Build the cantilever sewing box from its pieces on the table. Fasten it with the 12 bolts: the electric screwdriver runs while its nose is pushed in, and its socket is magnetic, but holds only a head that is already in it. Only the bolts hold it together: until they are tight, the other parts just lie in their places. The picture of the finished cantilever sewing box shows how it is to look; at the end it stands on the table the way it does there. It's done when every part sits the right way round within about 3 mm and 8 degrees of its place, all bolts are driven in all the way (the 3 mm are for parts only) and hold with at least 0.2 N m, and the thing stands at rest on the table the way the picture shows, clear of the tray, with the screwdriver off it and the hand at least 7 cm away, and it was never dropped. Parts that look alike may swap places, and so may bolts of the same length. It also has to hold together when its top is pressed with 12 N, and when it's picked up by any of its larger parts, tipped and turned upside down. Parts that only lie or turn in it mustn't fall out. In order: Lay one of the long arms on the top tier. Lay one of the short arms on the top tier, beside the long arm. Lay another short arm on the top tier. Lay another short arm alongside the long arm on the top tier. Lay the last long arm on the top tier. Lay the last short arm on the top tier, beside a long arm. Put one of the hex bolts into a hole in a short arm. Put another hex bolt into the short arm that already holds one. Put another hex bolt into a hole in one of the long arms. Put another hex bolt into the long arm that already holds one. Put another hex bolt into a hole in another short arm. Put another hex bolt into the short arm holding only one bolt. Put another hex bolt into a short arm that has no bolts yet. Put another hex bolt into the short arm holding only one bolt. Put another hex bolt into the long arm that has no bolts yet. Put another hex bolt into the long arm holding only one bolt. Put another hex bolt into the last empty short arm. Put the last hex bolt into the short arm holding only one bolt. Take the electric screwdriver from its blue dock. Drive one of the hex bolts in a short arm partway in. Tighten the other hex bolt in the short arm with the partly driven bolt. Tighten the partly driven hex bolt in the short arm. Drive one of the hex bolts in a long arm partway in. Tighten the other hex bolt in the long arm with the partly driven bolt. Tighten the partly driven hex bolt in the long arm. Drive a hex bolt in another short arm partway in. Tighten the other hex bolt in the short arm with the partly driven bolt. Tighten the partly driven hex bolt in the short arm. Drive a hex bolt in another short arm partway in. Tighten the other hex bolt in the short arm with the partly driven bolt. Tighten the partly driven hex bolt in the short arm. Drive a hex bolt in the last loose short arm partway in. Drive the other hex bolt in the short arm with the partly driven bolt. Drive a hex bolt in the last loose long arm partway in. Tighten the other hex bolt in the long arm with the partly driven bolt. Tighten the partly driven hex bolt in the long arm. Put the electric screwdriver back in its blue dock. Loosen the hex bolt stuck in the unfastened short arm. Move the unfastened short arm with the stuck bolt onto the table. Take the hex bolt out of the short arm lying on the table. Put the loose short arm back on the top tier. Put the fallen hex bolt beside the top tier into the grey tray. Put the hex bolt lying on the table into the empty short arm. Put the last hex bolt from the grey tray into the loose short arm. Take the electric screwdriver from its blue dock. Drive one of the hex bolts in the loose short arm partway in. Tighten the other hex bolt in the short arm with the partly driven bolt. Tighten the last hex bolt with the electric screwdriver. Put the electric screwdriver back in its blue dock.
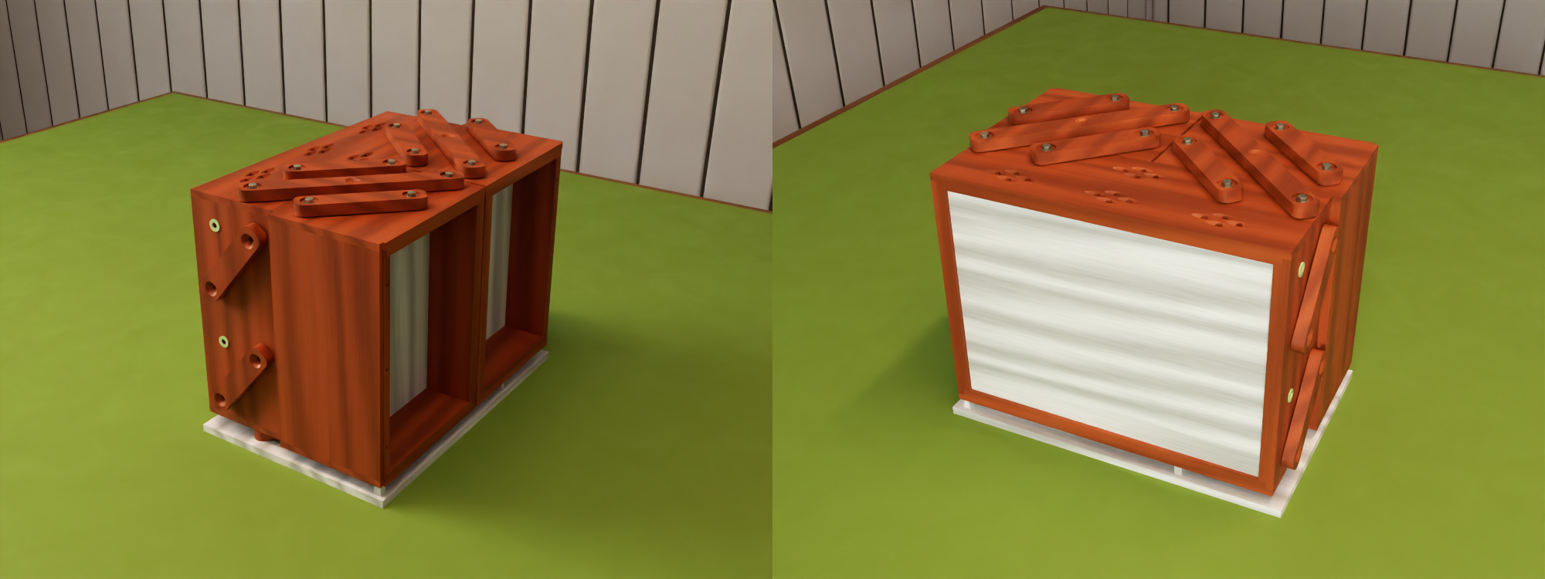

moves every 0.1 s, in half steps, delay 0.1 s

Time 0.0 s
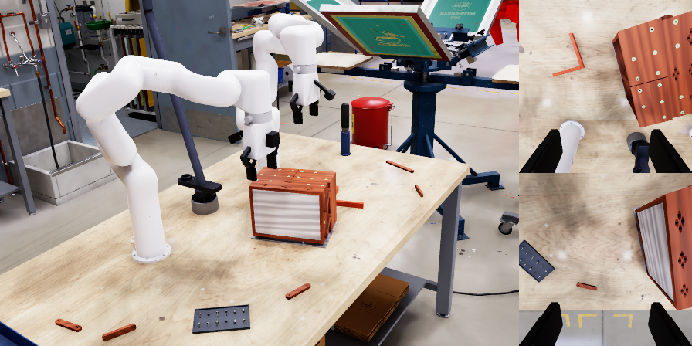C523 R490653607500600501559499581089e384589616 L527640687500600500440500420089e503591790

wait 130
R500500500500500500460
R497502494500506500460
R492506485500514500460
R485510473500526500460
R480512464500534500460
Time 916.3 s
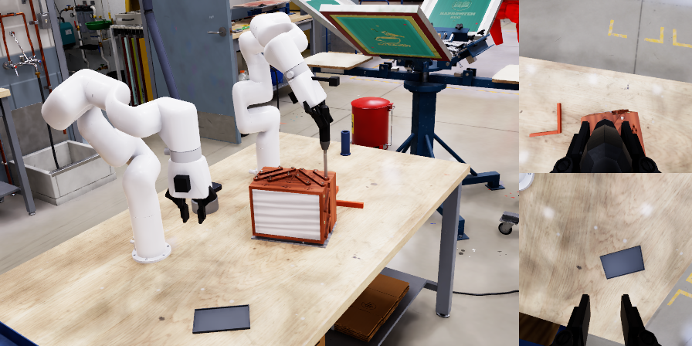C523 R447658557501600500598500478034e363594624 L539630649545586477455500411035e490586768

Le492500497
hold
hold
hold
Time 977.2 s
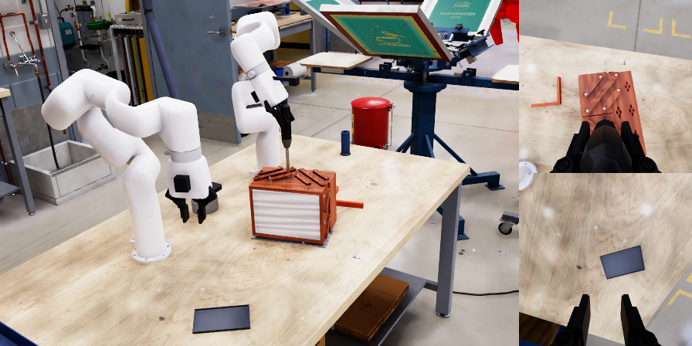C523 R447658557501600500598500478034e363594624 L510631659545587478455501411035e484588780

L500502500
L500498498
L502496498
hold
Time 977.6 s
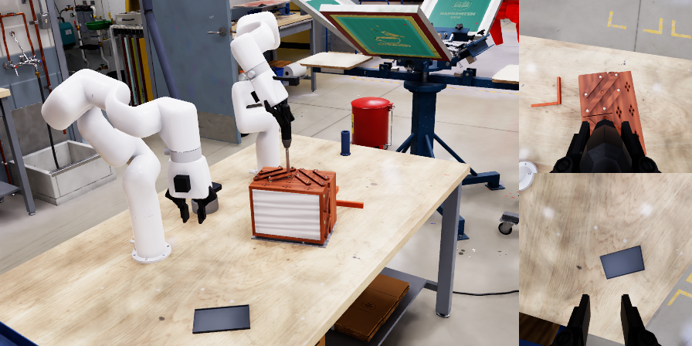C523 R447658557501600500598500478034e363594624 L510630660545587478455501411035e484588780

hold
L500500500
hold
hold
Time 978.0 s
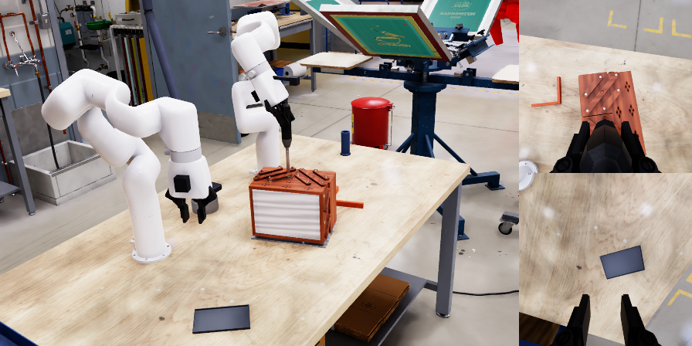C523 R447658557501600500598500478034e363594624 L510630659544587478455501411035e484588779

hold
hold
hold
hold
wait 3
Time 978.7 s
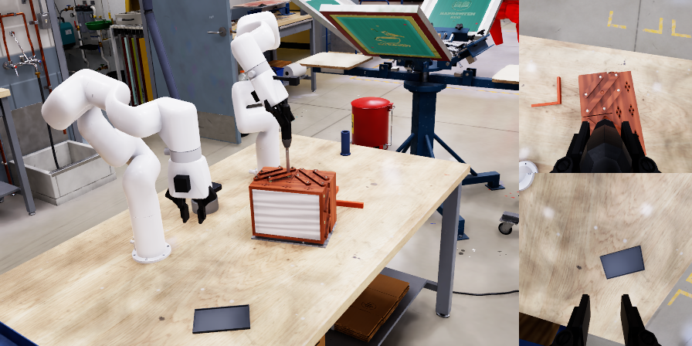C523 R447658557501600500598500478034e363594624 L510630659545587478455501411035e484588779

hold
hold
hold
hold
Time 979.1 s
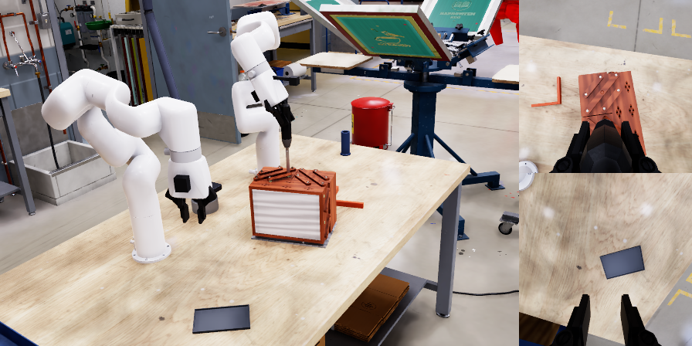C523 R447658557501600500598500478034e363594624 L510630659545587478455501411035e484588779

hold
hold
hold
hold
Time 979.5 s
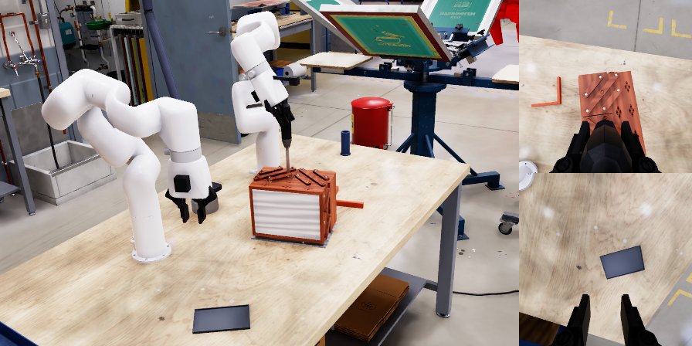C523 R447658557501600500598500478034e363594624 L510630659545587478455501411035e484588779

hold
hold
hold
hold
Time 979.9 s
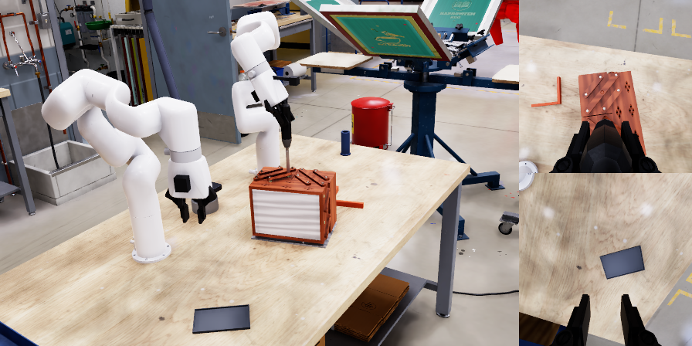C523 R447658557501600500598500478034e363594624 L510630659545587478455501411035e484588779

hold
hold
hold
hold
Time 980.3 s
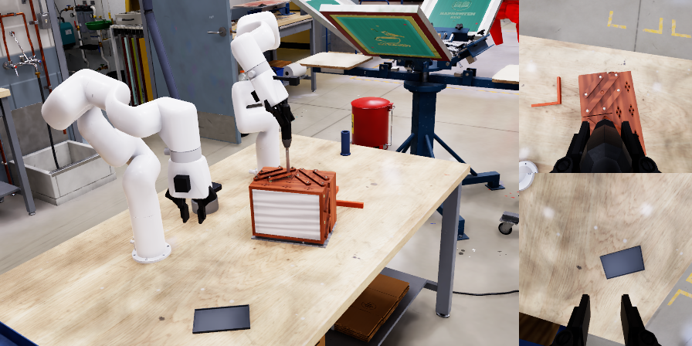C523 R447658557501600500598500478034e363594624 L510630659545587478455501411035e484588779

hold
hold
hold
hold
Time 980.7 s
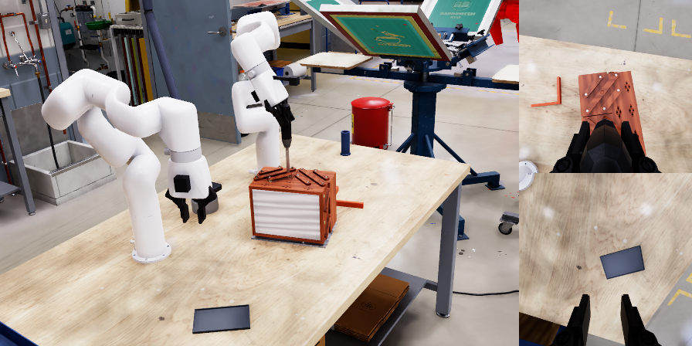C523 R447658557501600500598500478034e363594624 L510630659545587478455501411035e484588779

hold
hold
hold
hold
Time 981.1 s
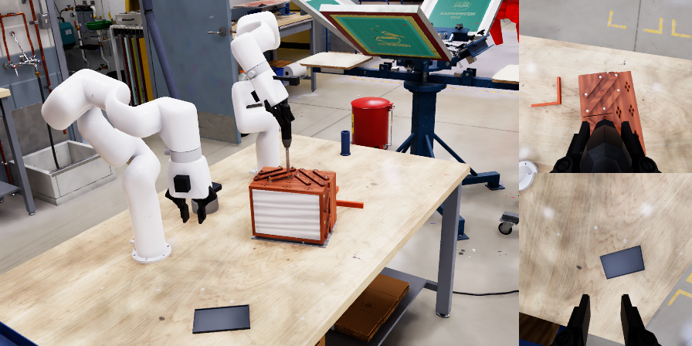C523 R447658557501600500598500478034e363594624 L510630659545587478455501411035e484588779

hold
hold
hold
hold
hold
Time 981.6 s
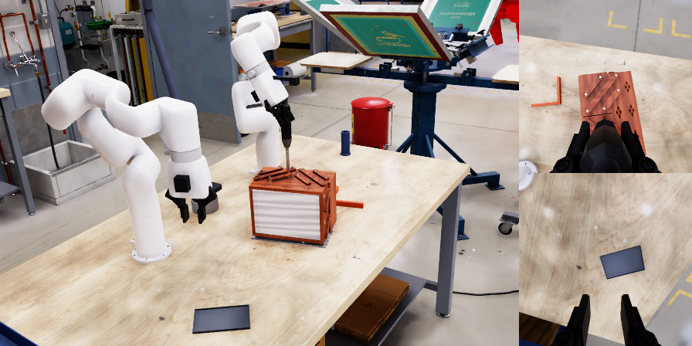C523 R447658557501600500598500478034e363594624 L510630659545587478455501411035e484588779

hold
hold
hold
hold
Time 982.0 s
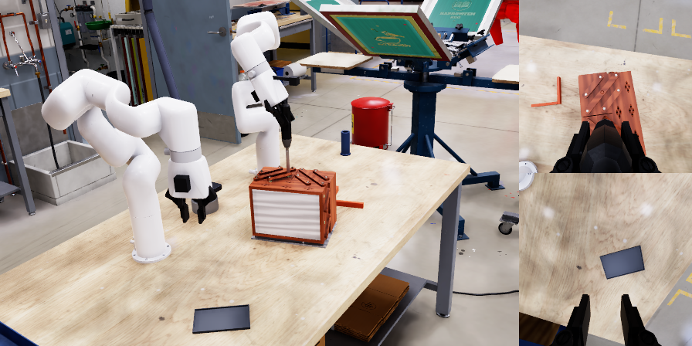C523 R447658557501600500598500478034e363594624 L510630659545587478455501411035e484588779

hold
hold
hold
hold
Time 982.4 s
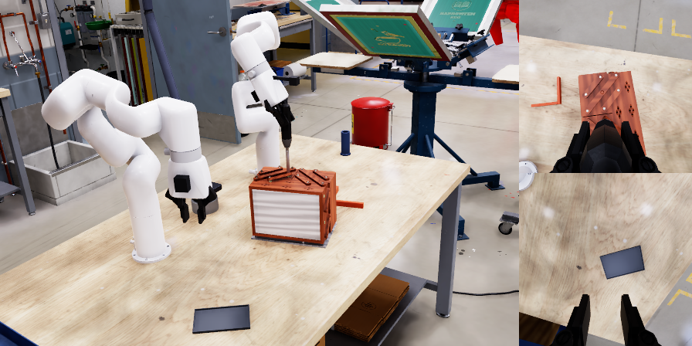C523 R447658557501600500598500478034e363594624 L510630659545587478455501411035e484588779

hold
hold
hold
hold
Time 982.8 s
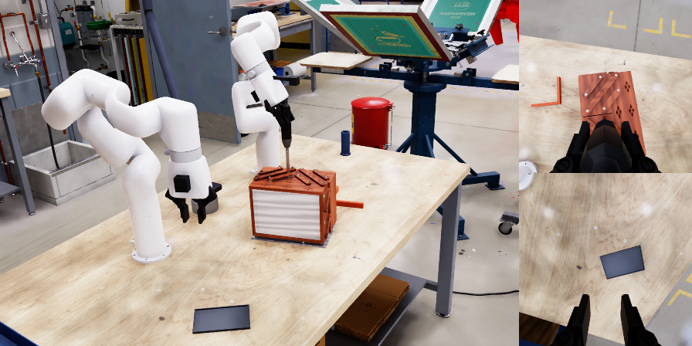C523 R447658557501600500598500478034e363594624 L510630659545587478455501411035e484588780

hold
hold
hold
hold
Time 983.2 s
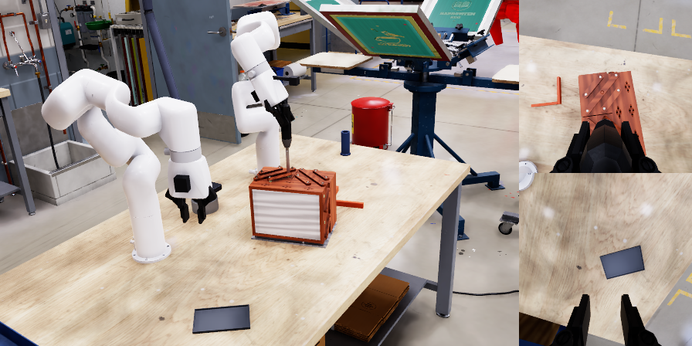C523 R447658557501600500598500478034e363594624 L510630659545587478455501411035e484588780

hold
hold
hold
hold
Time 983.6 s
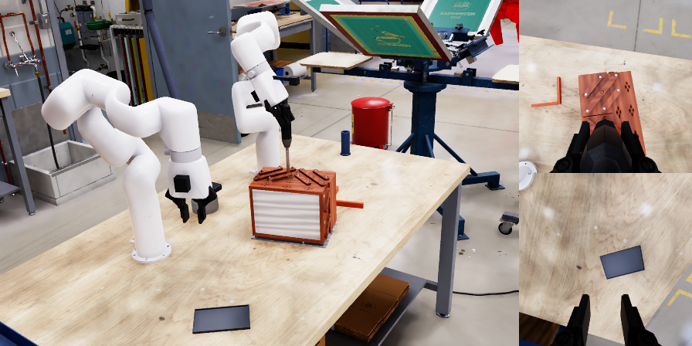C523 R447658557501600500598500478034e363594624 L510630659545587478455501411035e484588780

hold
hold
hold
hold
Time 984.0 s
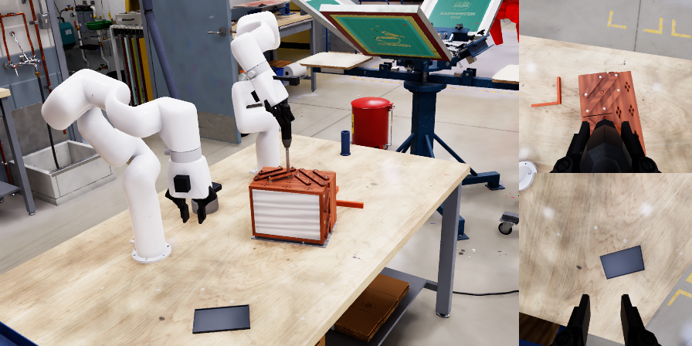C523 R447658557501600500598500478034e363594624 L510630659545587478455501411035e484588780

hold
hold
hold
hold
